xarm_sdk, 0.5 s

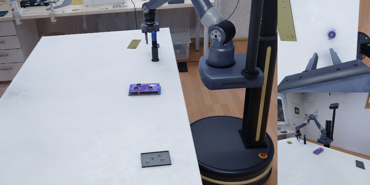R 437 -342 62, 0 1 -100, -99 -10 0, 42. Base. Camera 443 1707 900, 4 -86 -51, -100 -1 -8
arm.set_servo_cartesian([437.1, -342.4, 62.4, 179.9, 0.4, -84.2])
arm.set_gripper_position(326)
base.move(0.0, 0.0, 0.0)

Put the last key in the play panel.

arm.set_servo_cartesian([395.3, -386.0, 55.4, 179.9, 0.1, -95.0])
base.move(0.1, -0.2, 0.0)
